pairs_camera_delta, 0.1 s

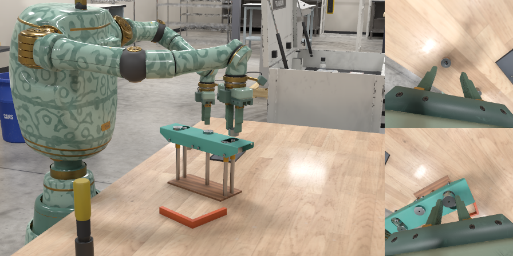R 121 -3 1635, -1 96 26, 54 23 -81, 30. L 54 -33 2258, -3 97 23, 16 23 -96, 56. Base. Camera 635, 1 -97 -26

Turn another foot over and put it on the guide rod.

R: position x=+0 y=+0 z=+0 grip=-10 | L: position x=+0 y=+15 z=+14 rotation rx=+1.8 ry=-0.4 rz=-0.9 | base forward=+0 left=+0 turn_left=+0.0
